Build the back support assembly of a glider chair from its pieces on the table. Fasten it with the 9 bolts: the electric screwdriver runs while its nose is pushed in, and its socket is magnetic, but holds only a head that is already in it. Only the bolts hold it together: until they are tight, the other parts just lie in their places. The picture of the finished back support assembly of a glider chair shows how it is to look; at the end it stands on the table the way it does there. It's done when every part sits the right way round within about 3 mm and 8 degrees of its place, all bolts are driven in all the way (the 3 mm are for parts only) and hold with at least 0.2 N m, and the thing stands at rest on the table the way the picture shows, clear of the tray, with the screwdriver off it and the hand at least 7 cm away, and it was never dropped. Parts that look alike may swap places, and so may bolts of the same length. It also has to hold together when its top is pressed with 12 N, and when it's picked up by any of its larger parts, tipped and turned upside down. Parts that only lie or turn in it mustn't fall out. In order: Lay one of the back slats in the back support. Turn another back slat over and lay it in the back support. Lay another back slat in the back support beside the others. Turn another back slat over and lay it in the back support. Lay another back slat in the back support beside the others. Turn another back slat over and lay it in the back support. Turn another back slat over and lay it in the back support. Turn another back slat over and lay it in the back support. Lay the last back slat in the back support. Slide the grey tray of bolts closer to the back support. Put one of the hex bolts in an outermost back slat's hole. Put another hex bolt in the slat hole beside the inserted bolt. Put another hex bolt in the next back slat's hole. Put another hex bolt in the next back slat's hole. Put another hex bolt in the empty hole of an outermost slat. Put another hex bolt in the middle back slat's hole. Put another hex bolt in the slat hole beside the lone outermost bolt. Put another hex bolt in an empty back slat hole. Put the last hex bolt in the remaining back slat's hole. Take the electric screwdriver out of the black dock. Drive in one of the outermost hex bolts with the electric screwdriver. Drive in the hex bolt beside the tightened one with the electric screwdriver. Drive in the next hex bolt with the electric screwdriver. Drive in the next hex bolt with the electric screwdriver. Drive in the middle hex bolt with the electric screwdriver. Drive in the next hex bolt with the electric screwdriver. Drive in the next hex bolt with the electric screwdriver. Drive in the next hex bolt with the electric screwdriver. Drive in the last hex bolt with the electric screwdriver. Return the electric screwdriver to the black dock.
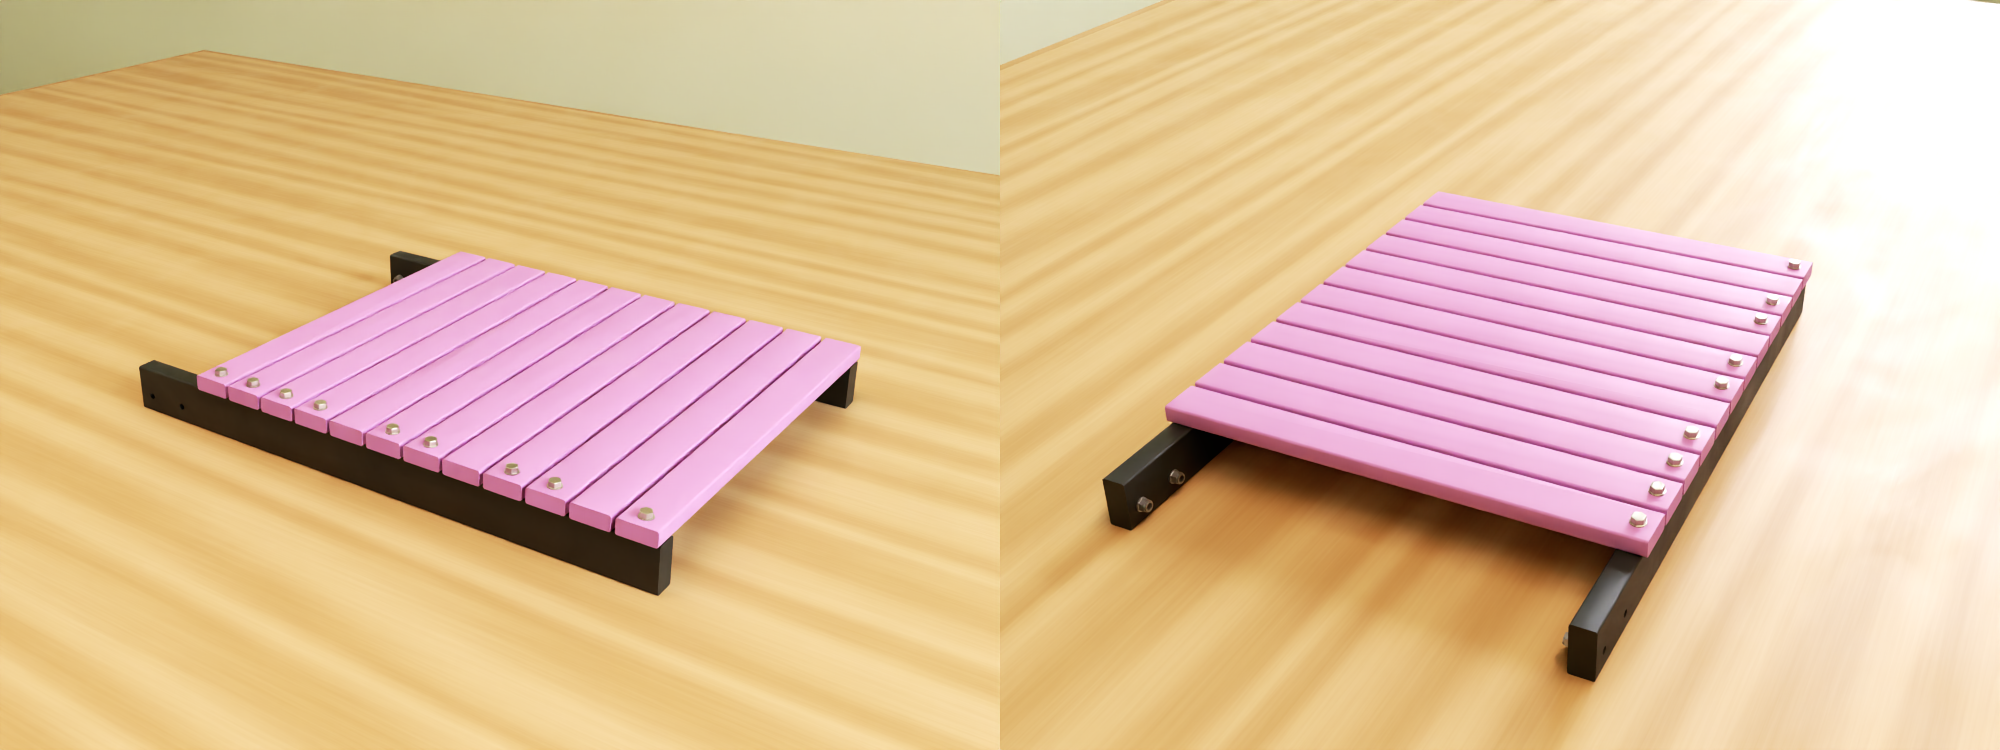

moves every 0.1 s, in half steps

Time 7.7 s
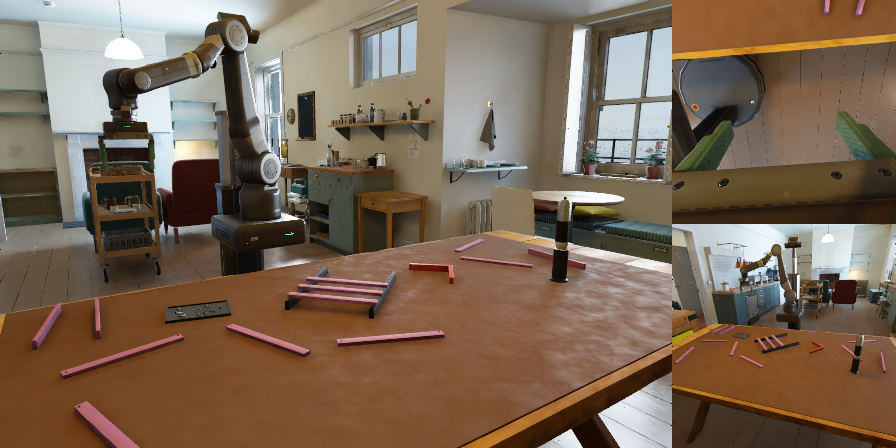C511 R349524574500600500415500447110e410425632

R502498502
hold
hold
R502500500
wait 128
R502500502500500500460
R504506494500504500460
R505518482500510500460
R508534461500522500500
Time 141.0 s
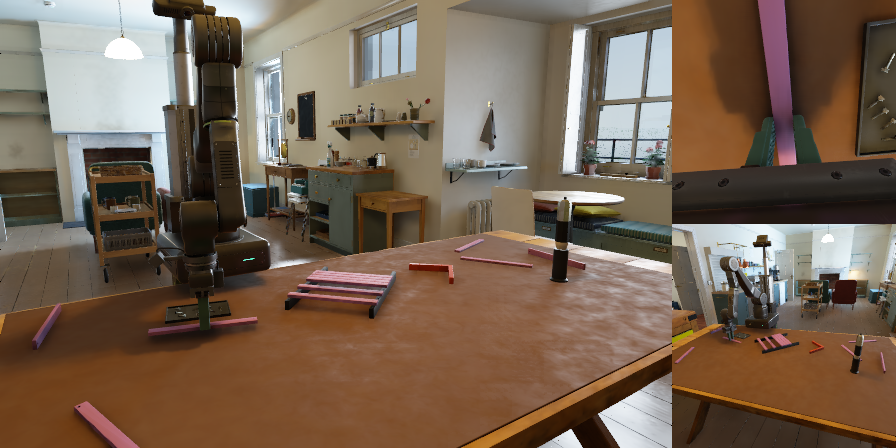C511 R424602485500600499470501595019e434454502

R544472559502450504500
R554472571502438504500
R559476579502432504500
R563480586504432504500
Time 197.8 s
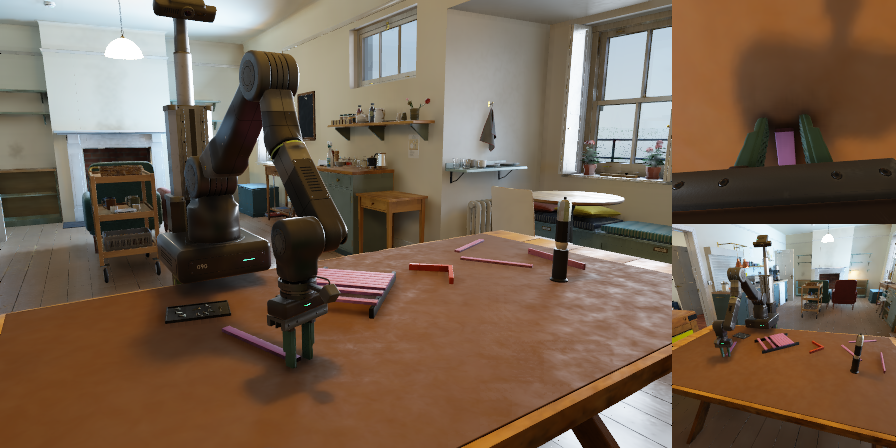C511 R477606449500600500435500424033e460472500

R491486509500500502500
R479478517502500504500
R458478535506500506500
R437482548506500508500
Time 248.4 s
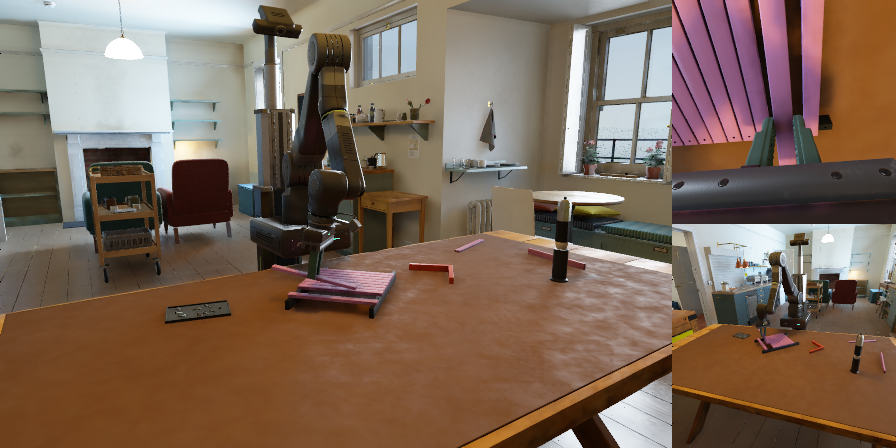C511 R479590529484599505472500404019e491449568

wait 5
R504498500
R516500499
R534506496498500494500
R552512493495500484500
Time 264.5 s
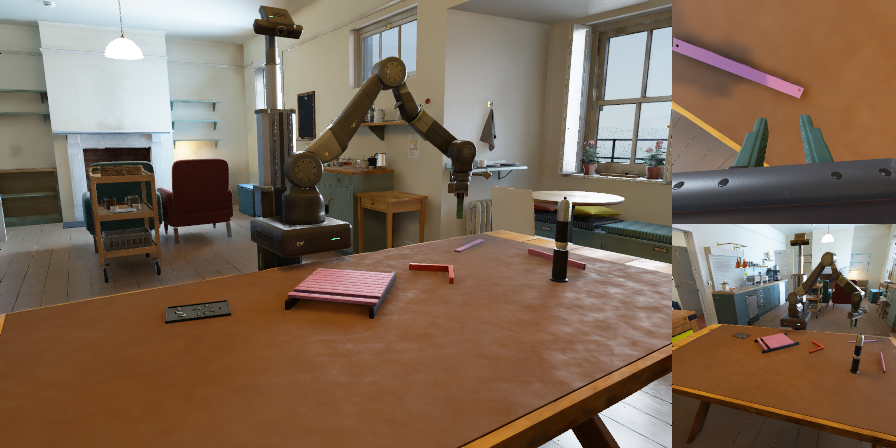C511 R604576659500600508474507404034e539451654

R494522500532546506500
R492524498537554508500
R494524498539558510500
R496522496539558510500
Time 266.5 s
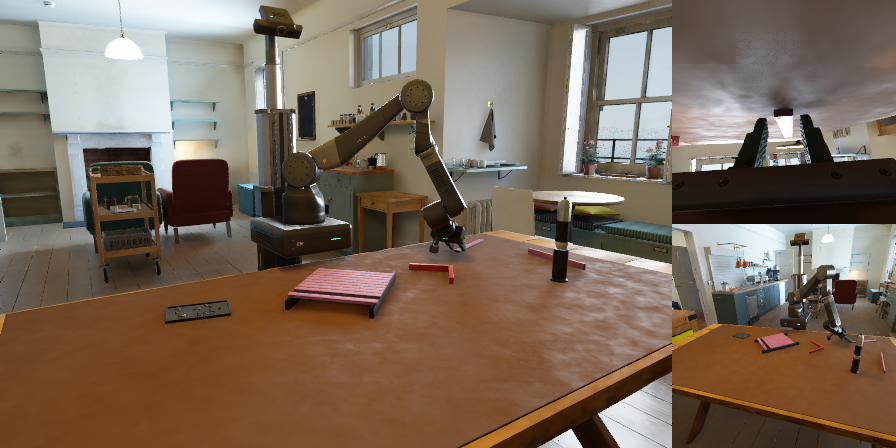C511 R604603655550562561422501563034e558474620

R498508500
hold
hold
R498500500500500500494
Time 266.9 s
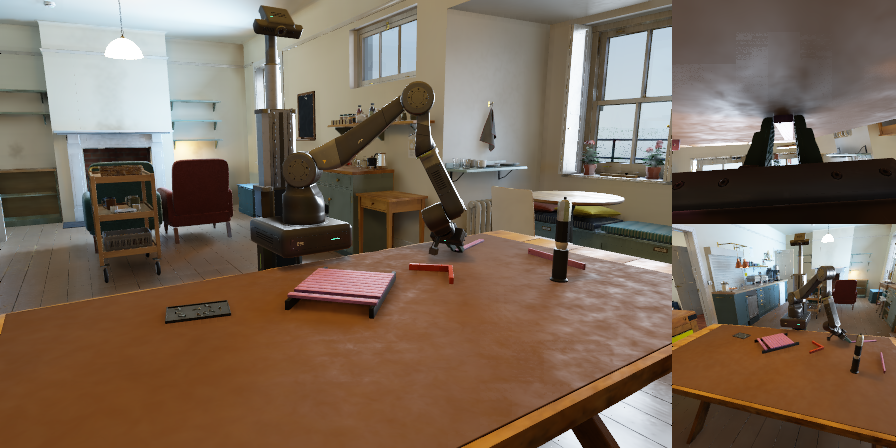C511 R604605655550562561423500563021e558475620

hold
hold
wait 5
R498498500
R498488500
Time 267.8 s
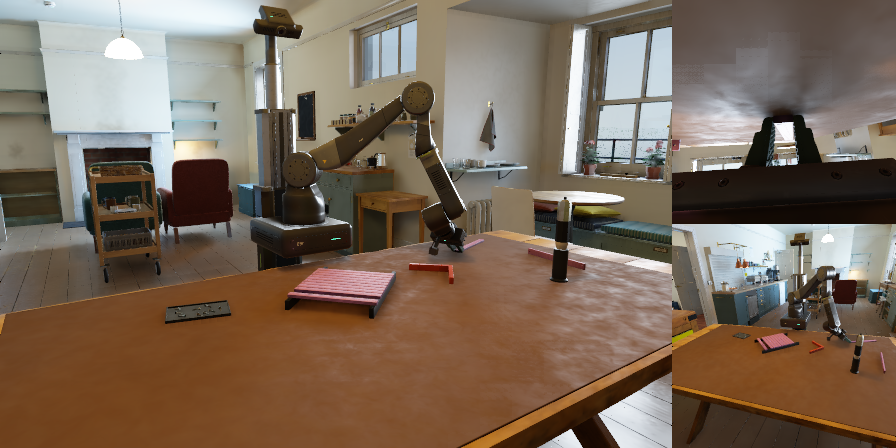C511 R604605655550562561423500563019e558475620

R496472500498500500500
R494450498492500504500
R492432496485498513500
R490424493477498519500
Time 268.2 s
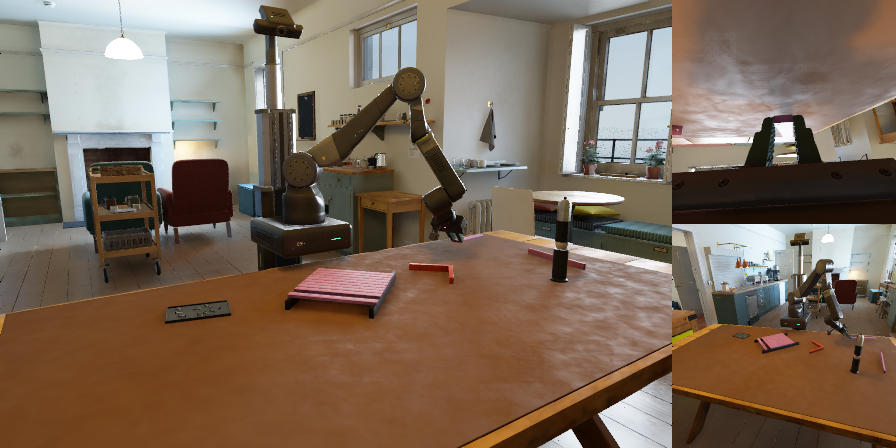C511 R603593654545570556422500563019e552464624

R485426491471500522500
R485430489469500524500
R487430487469500524500
R489430485469500524500
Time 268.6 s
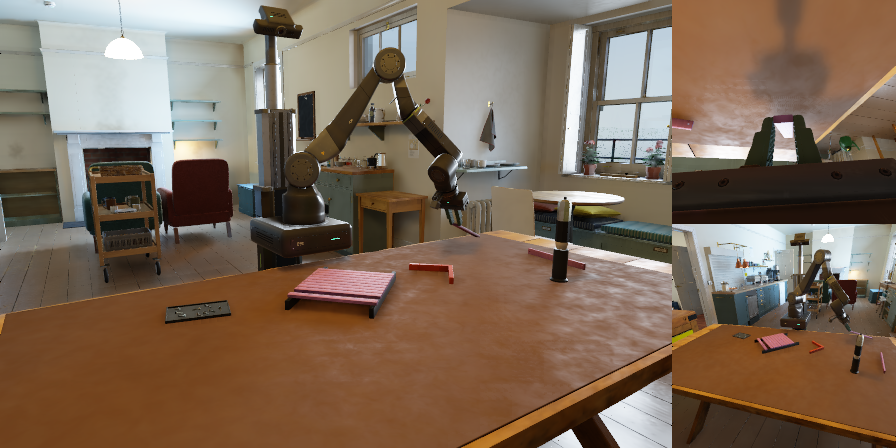C511 R600578651531586539422500562019e537447637

R485430485467500524500
R483430483464500528500
R479430481460502530500
R477434477458502533500
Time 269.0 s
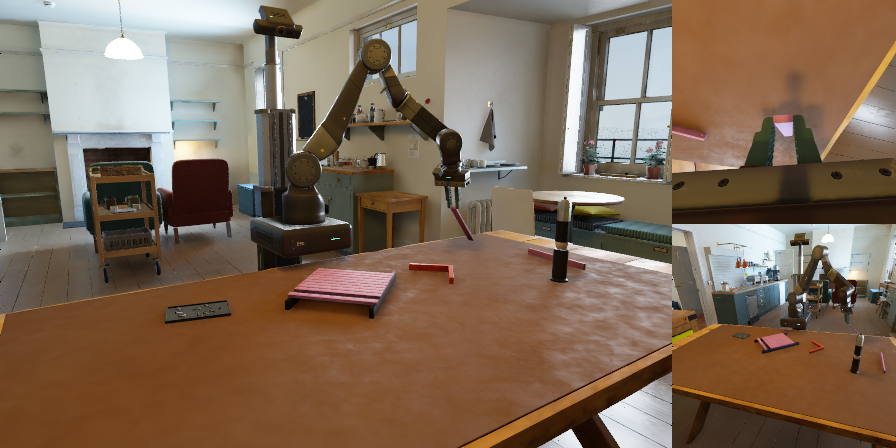C511 R596563648512598514422500563019e526439645

R476440475458500533500
R476446475458500533500
R477452477458500533500
R477460477458500533500
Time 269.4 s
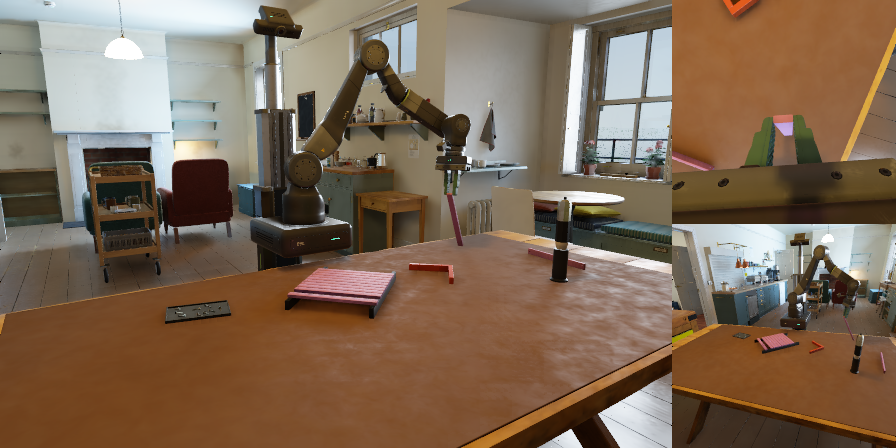C511 R592552643489598484422501562019e524439650

R477470477458500533500
R477480477458500535500
R477488479458500535500
R479500479460500532500
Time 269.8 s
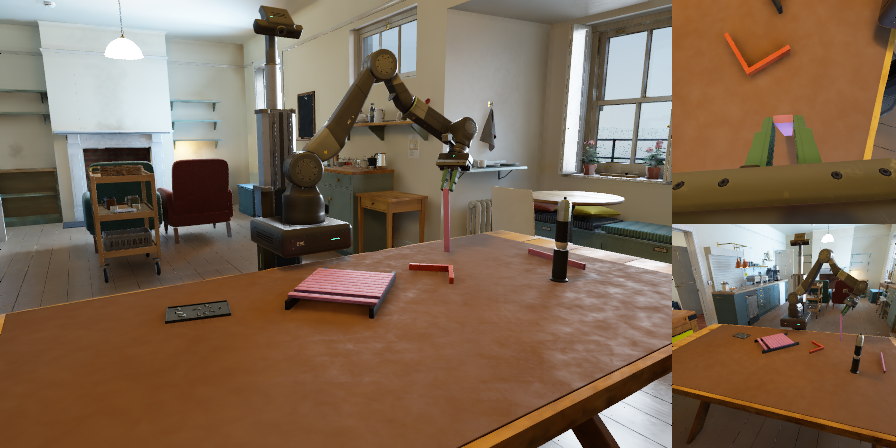C511 R587549638466583456422501562019e531445656

R481510481462500530500
R489522491468500528500
R498536504475500522500
R515538521
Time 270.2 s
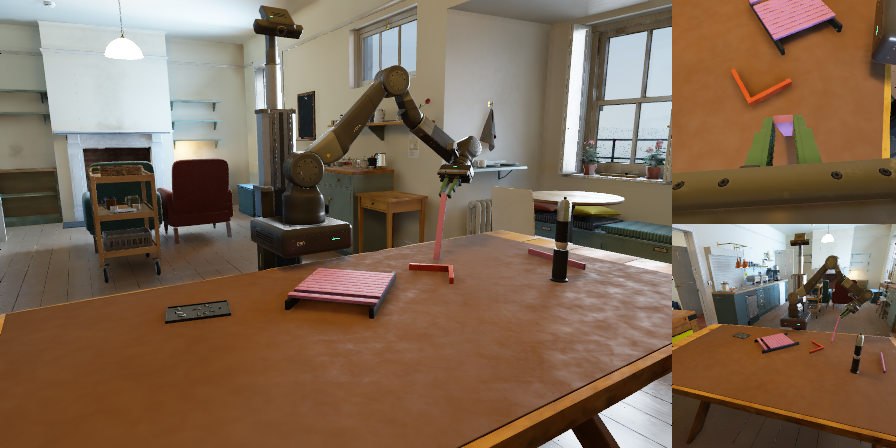C511 R586554638453564440422500562020e542457663

R530530536500500498500
R539536548513500489500
R543546555523500483500
R548558559531500476500
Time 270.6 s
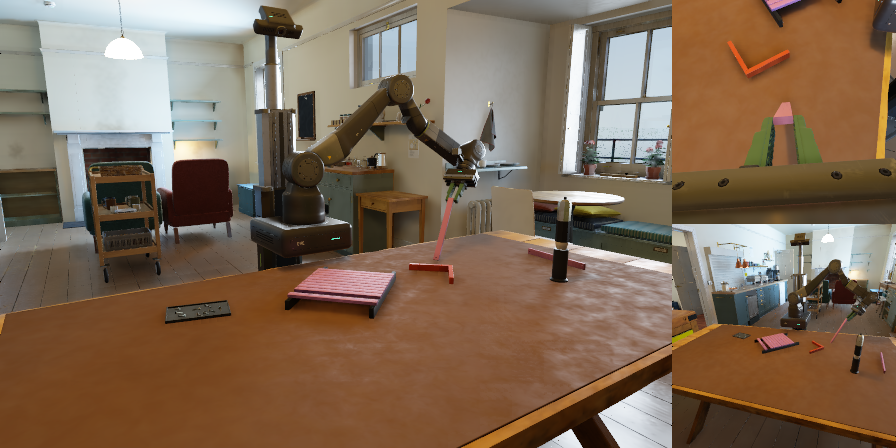C511 R596561650458573446422501562020e547464668

R552570561538500470500
R550580559542500467500
R545582555544500465500
R539586550542500465500
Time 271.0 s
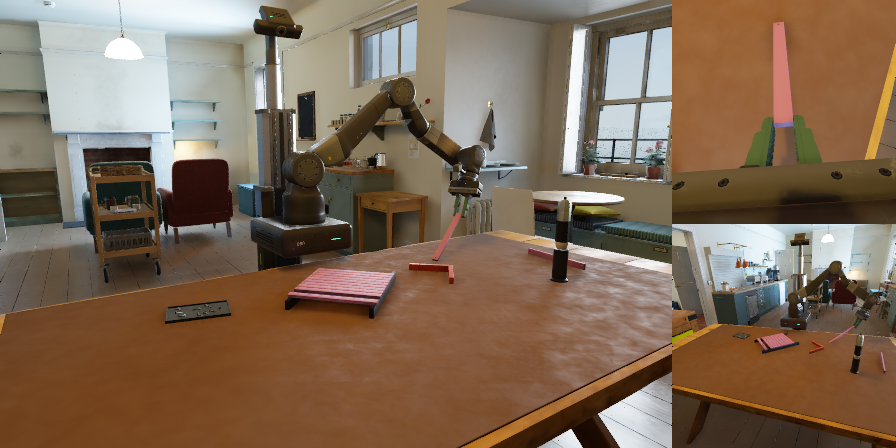C511 R606578662477593470422500562020e548466669

R533590542540500466500
R524584531536500470500
R515572519529500476500
R509558511521500483500
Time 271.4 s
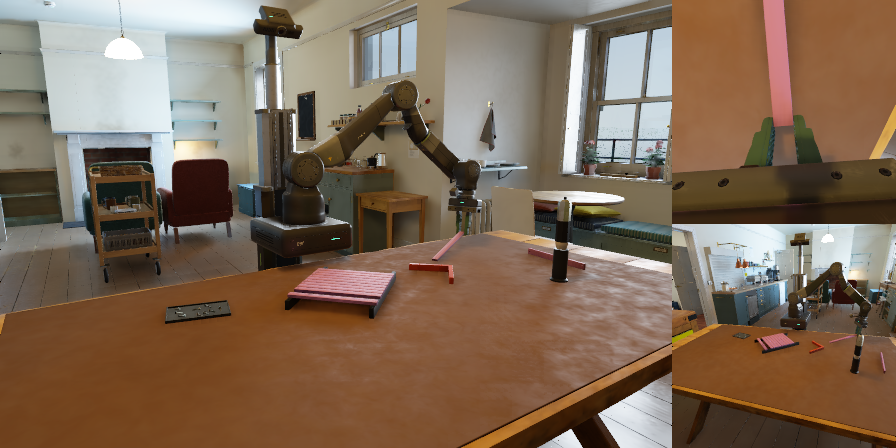C511 R610595668494599491422501562020e550468667

R506546508515500487500
R504536504511500489500
R502534502510500493500
R502530500506500496500
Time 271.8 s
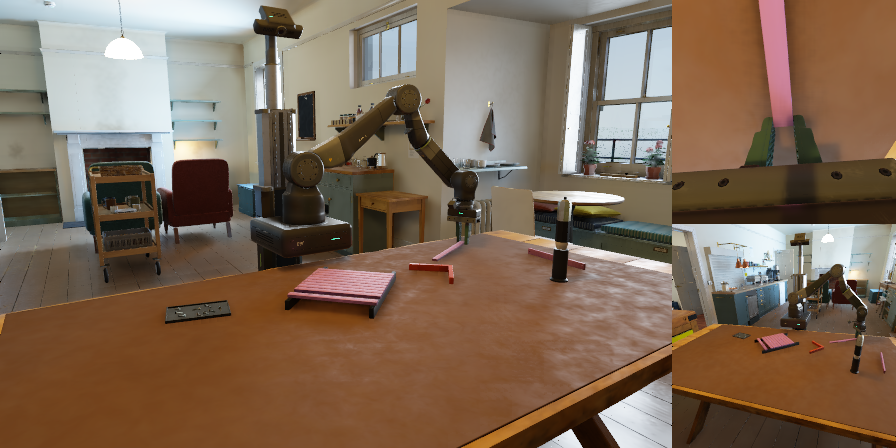C511 R611604669500600499422501562020e553472666

R502522500502500498514
R500514500502500498513
hold
hold
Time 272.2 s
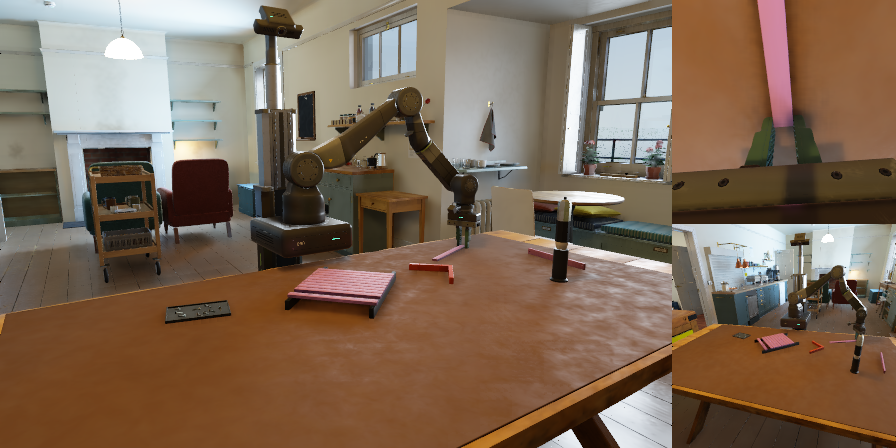C511 R612606669501600500422501563020e554474667

R498498500500500500500
hold
hold
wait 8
R498494498
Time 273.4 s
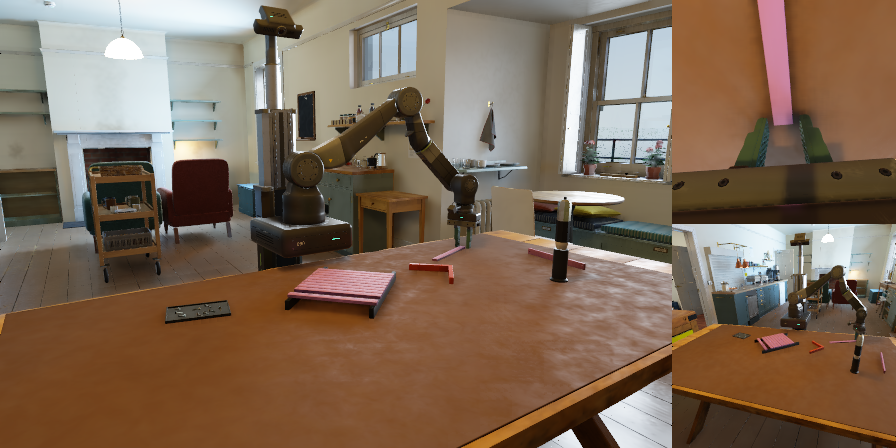C511 R612606669501600500422501563033e554474667

R496484496504500498500
R487476489508500494500
R472474476511500489500
R464476466513500489500
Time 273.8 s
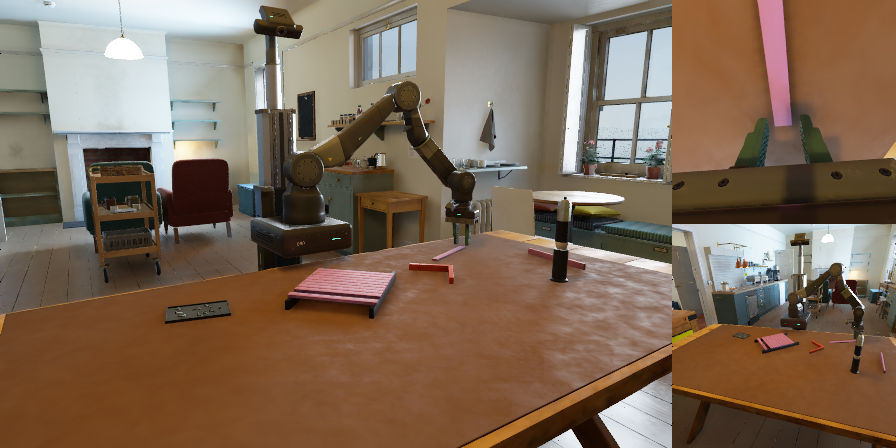C511 R609602667505600505422501562033e552468663

R464484462513500489500
R470490470509500491500
R477494479508500496500
R485494489504500498500
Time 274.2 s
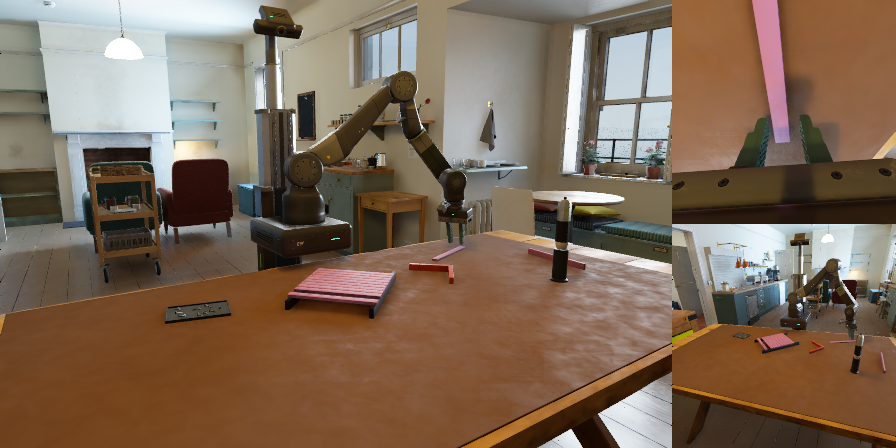C511 R603600660511599512422501563033e549462657

hold
hold
hold
hold
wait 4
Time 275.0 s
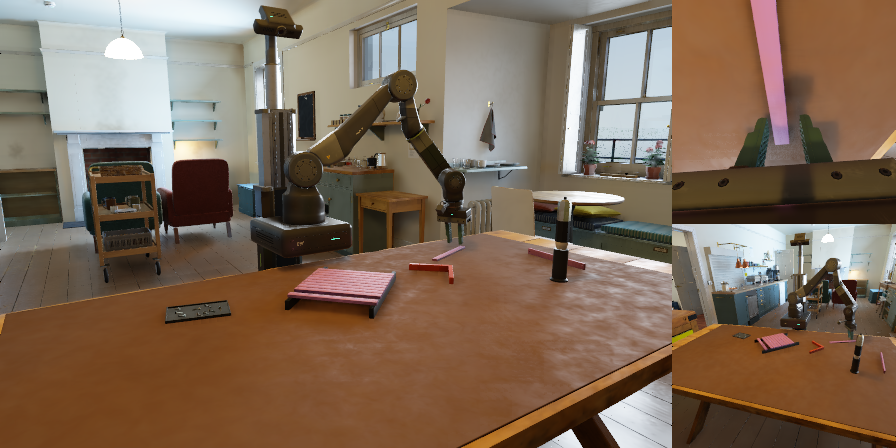C511 R602599660511599513422501563033e548461657

R494500492500500500503
R489502483
R480504469496500502500
R471506456491500509500
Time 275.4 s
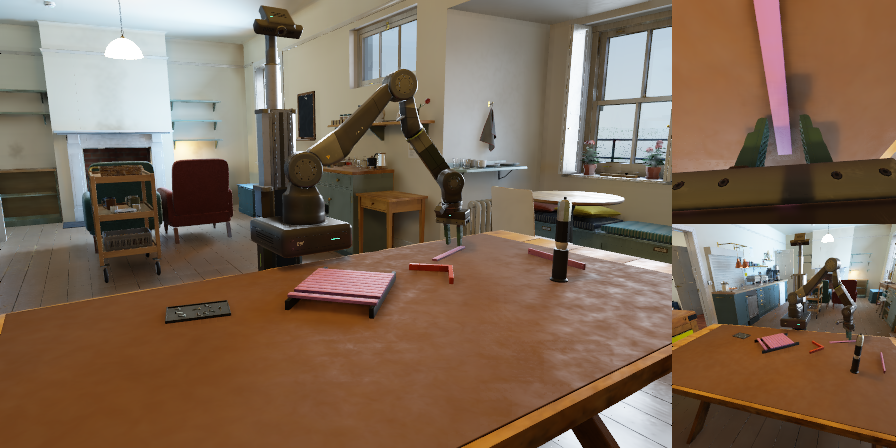C511 R599600655510599511422501563036e548461655

R467508452485500513503
R471512456483500513496
R480514469485500511500
R487516483
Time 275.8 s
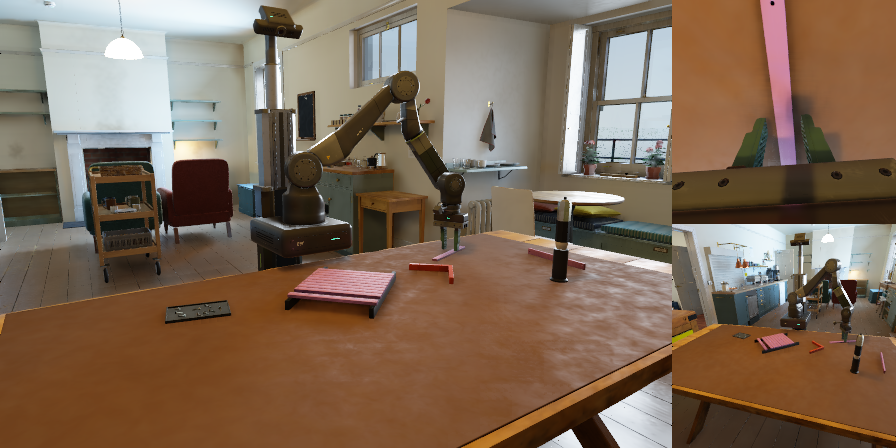C511 R594603647501600500422501563032e550462654

R494516492498500502506
R496512496
R498508500
hold
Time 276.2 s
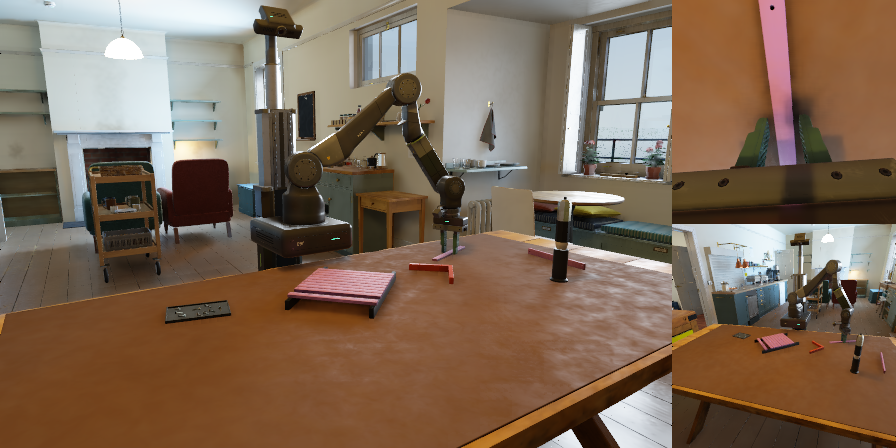C511 R594606647501600500422501562032e551465654

R498500500
R498498498500500500489
hold
R498498500500500500480
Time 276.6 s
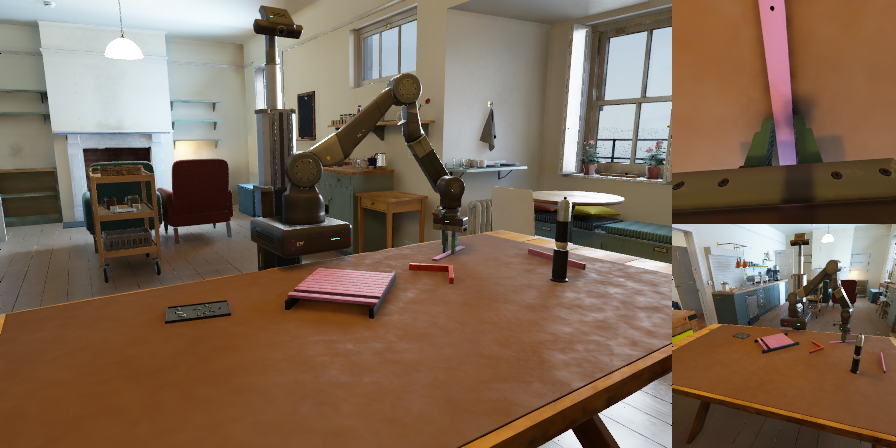C511 R594606646501600500422501563019e551465654

hold
hold
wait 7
R494494498
R484484495
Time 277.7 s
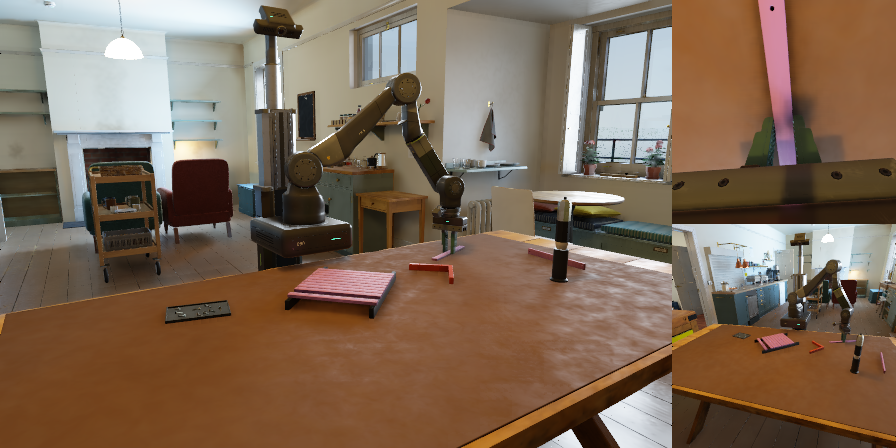C511 R593605646501600500422500562019e551464654

R467476484500502502500
R446472471500504504500
R427476456500506508500
R416478443501508510500
